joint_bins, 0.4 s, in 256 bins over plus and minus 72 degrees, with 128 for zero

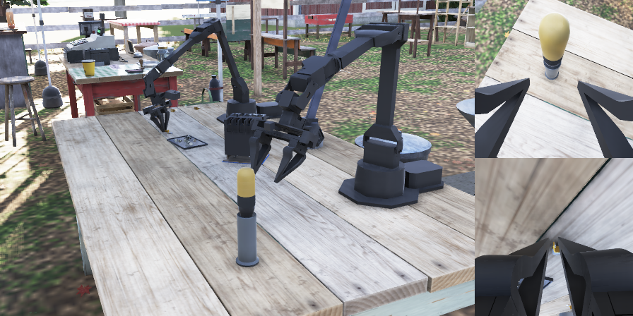R joints 3 20 105 14 66 44, 425 -405 19, -19 21 -96, -75 -67 0, 11. L joints -21 -2 108 1 42 -1, 476 628 175, 50 18 -85, 35 -94 1, 62. Camera 897 1484 525, -36 -88 -31, -92 39 -2

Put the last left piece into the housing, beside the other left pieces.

128 128 128 128 128 128 1 128 128 128 128 128 128 238
